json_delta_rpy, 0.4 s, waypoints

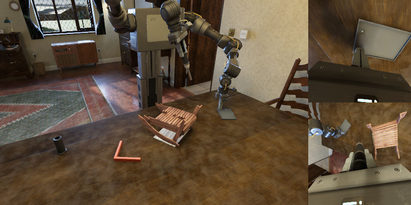R 501 -49 461, 5 36 -93, 51 -81 -29, 31. L 462 321 25, 0 0 -100, 89 -46 0, 2. Base. Camera 1287 -552 657, -81 34 -47, 40 92 -2

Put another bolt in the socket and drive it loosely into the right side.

{"right": {"position": {"x": -0.7, "y": -1.3, "z": 0.8}, "rotation": {"roll": 0.3, "pitch": -0.1, "yaw": 0.0}, "grip": 0.00}, "left": {"position": {"x": -0.2, "y": -1.2, "z": 0.7}, "rotation": {"roll": 0.1, "pitch": 0.0, "yaw": 0.0}, "grip": 0.00}, "base": {"forward": 0.1, "left": 0.1, "turn_left": 0.0}}
